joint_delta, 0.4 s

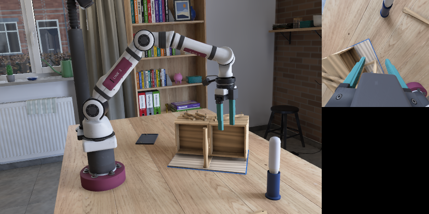R joints 17 35 76 -22 80 22, 455 -135 204, 2 0 -100, -88 -47 -2, 60. Camera -18 -1036 523, 24 94 -23, 96 -26 -6

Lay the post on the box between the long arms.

R616520489496485224500
